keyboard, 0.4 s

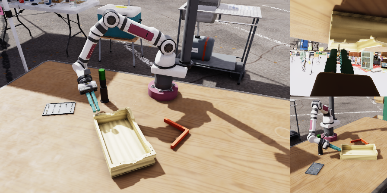R -208 600 780, 42 46 -78, 88 -2 47, 6. Camera 688, 1 56 83, 100 -2 0

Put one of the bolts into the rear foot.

> f4 k1 x3
